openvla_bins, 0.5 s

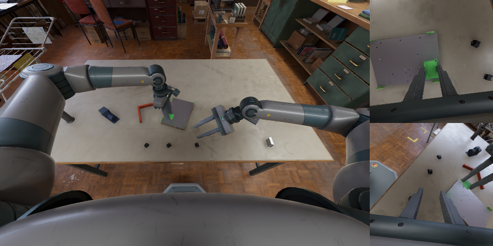R 65 43 625, -73 39 56, -30 -92 25, 45. L -94 -47 722, 9 57 81, -30 80 -53, 32. Base. Head -1 56. Camera 654, 0 -55 -84

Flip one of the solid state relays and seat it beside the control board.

129 165 148 92 162 110 80 126 137 141 131 123 134 59 128 128 128 128 128
